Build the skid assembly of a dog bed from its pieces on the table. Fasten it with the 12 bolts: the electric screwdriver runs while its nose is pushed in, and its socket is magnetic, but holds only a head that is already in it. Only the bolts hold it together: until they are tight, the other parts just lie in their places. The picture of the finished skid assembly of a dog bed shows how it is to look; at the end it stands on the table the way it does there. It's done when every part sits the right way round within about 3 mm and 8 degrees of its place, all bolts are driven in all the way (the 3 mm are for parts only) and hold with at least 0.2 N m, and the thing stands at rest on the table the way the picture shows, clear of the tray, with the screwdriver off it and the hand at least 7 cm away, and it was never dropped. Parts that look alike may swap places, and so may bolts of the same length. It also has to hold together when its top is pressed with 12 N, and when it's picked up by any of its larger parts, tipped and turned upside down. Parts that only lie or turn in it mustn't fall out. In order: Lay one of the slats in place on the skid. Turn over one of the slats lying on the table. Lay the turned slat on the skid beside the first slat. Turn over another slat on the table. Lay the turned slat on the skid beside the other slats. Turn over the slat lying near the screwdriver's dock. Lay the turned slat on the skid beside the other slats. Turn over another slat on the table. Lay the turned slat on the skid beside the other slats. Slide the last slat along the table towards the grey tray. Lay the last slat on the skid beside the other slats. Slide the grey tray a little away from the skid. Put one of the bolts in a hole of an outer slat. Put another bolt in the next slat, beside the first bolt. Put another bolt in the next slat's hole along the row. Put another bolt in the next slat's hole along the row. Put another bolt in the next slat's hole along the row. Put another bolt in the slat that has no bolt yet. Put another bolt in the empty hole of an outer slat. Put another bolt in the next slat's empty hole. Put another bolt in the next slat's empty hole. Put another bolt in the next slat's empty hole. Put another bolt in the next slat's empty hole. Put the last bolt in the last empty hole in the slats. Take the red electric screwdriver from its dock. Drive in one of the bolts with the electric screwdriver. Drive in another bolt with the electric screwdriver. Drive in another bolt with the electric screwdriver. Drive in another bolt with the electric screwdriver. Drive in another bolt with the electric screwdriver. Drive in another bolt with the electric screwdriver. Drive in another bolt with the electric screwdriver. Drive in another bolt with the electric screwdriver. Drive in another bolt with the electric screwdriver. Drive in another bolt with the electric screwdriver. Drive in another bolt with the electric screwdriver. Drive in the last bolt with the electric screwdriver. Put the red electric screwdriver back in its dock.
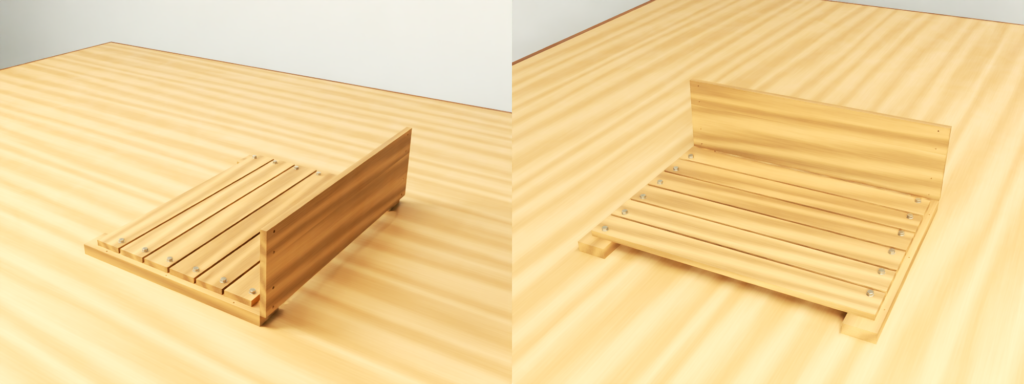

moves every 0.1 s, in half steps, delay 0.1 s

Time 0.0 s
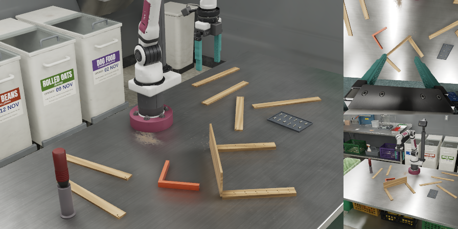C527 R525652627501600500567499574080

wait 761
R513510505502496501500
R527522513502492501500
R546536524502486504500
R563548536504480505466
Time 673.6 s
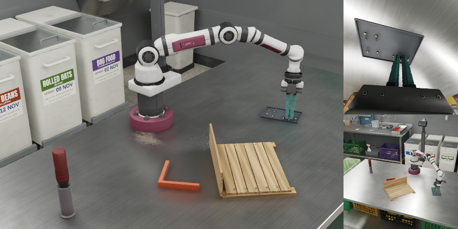C527 R609738698494598479596500472006

R498468487496492502500
R495478472493480505500
R491490458490470510500
R490494453487466511500
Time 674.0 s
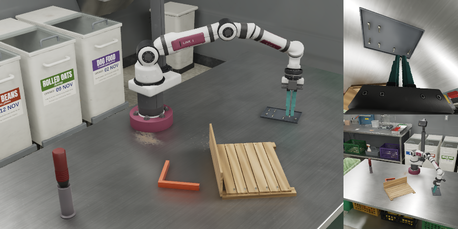C527 R608733694494597476598501481006

R489496450486466513500
R491496451488466514500
R490496453488466514500
R490496453488466514500
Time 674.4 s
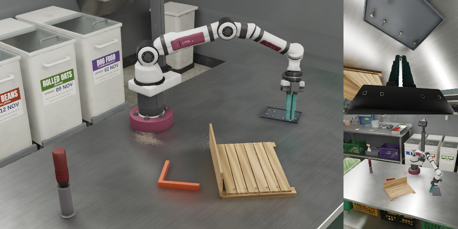C527 R606733684493594466599510506006

R490496453488466516500
R490496453487466518500
R490496453487468518500
R490496453490468517500
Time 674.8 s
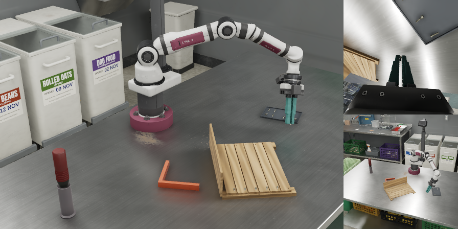C527 R604732674492590456593523529006

R490496453489468519500
R490496453489468519500
R490496453489468519500
R491496456490468522500
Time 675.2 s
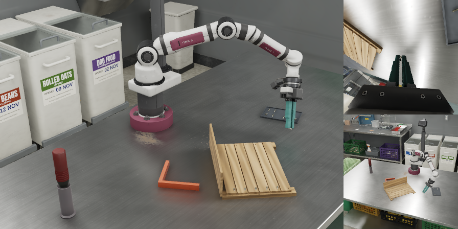C527 R602731664491585448580537547006

R491494456490468522500
R489494455490470522500
R490496453490470522500
R492496454491470525500
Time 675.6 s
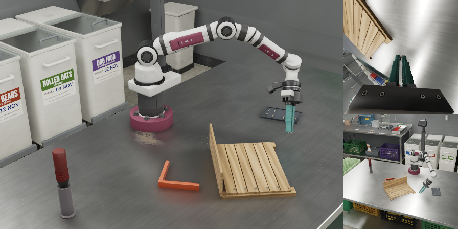C527 R600730655491580441560552561006

R491496456491470525500
R491496456491472525500
R491494456491472525500
R492494454492472526500
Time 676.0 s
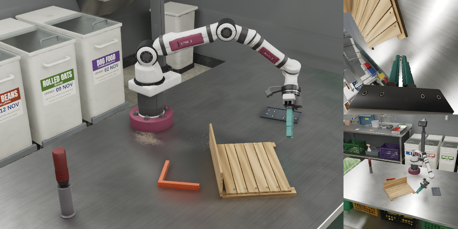C527 R599730647491575435539563567006

R492496454492472526500
R491496456492474526500
R491496456491474527500
R491496456491474527500
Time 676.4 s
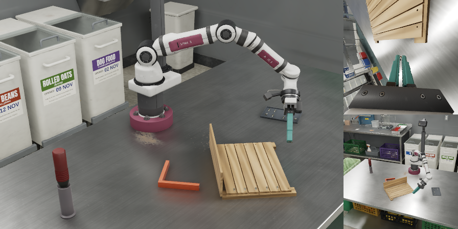C527 R596729636491570429509572569006

R491496456491474527500
R491496456493474528500
R491496456493474528500
R491494456493474528500
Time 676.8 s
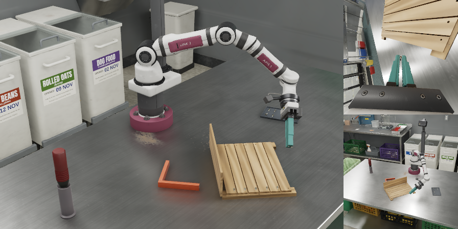C527 R594728627491564424481574565006

R492494457492476530500
R491496456492476530500
R492496454492476530500
R493494455494476531500
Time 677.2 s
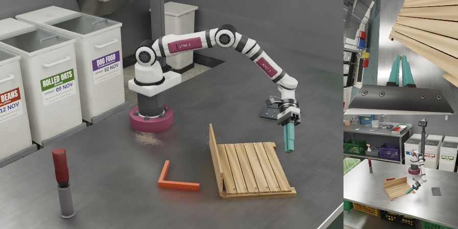C527 R592728617492559419454570555006

R491496456494478531500
R491496456492478530500
R491496456492478530500
R491496456493478533500
